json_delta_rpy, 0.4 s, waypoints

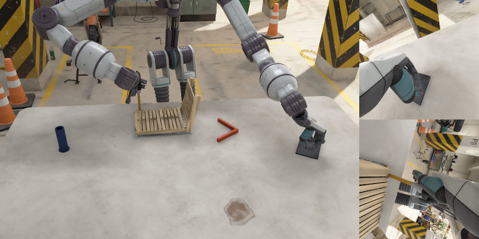R 241 -264 156, -15 89 -44, -96 -24 -16, 0, tips 86 117 97, 31 58 100, 6 49 86. L 874 232 28, 10 -8 -99, -13 -99 7, 0, tips 24 -51 133, 28 -67 135, 9 -54 84. Base. Camera 1711 -815 966, -75 37 -54, 44 90 0

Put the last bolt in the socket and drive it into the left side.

{"right": {"position": {"x": 0.0, "y": -0.5, "z": -1.4}, "rotation": {"roll": 0.3, "pitch": 0.1, "yaw": 0.0}, "thumb": {"thumb_x": -2.2, "thumb_y": 0.6, "thumb_z": 0.9}, "index": {"index_x": -0.1, "index_y": 0.0, "index_z": -4.4}, "middle": {"middle_x": 1.0, "middle_y": 2.5, "middle_z": -5.4}}, "left": {"position": {"x": 0.2, "y": -0.5, "z": -0.5}, "rotation": {"roll": 0.0, "pitch": 0.1, "yaw": 0.0}, "thumb": {"thumb_x": 0.2, "thumb_y": -2.7, "thumb_z": -1.2}, "index": {"index_x": 0.3, "index_y": 2.3, "index_z": -1.3}, "middle": {"middle_x": 0.0, "middle_y": 0.0, "middle_z": 0.3}}, "base": {"forward": 0.1, "left": 0.0, "turn_left": 0.0}}
